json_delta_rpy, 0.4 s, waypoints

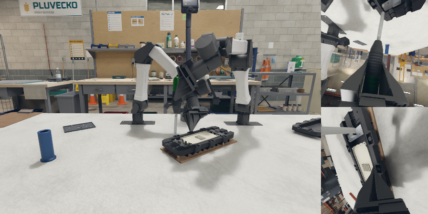R 308 -33 55, 57 17 -80, -71 -39 -59, 0. L 377 -98 203, -11 -83 -55, 99 -15 3, 35. Camera 1019 -143 312, -97 -3 -22, -3 100 0

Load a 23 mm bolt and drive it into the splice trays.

{"right": {"position": {"x": 0.2, "y": 0.0, "z": -0.1}, "rotation": {"roll": -0.1, "pitch": -0.1, "yaw": 0.0}, "grip": 0.01}, "left": {"position": {"x": -0.1, "y": 0.0, "z": 2.2}, "rotation": {"roll": -0.1, "pitch": -0.2, "yaw": 0.0}, "grip": 0.34}}
